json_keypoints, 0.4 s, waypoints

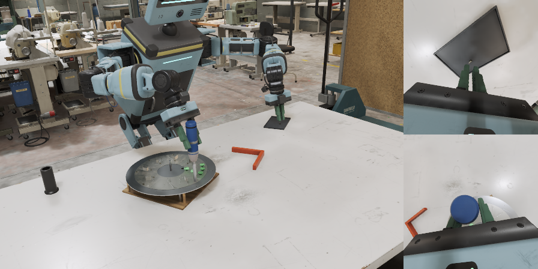R 706 -385 188, 50 0 -87, 0 -100 0, 34. L 552 282 39, 16 5 -99, 39 92 11, 9. Base. Camera 1489 -1026 645, -69 60 -39, 67 74 -6
{"right": {"points": [645.9, -385.3, 291.8, 706.1, -358.5, 188.1, 706.0, -412.3, 188.0]}, "left": {"points": [532.8, 276.8, 157.1, 557.6, 295.5, 40.4, 546.4, 269.1, 37.3]}, "base": [0.0, 0.0, 0.000]}

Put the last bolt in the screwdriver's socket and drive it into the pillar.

{"right": {"points": [644.7, -384.6, 296.0, 704.7, -374.7, 192.1, 704.6, -394.7, 192.0]}, "left": {"points": [554.2, 278.9, 149.3, 562.9, 291.8, 29.4, 548.4, 266.2, 29.2]}, "base": [-0.1, 0.0, 0.000]}
